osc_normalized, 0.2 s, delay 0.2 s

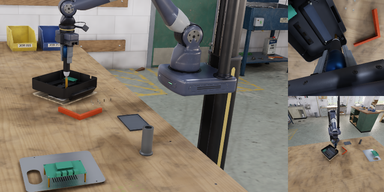R 633 -39 198, 1 1 -100, -38 92 0, 35. Base. Camera 1029 1664 664, -39 -86 -33, -92 39 8

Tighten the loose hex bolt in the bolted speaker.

[0.000, 0.000, -0.009, 0.000, 0.000, 0.000, 1.00, 0.000, 0.000, 0.000]
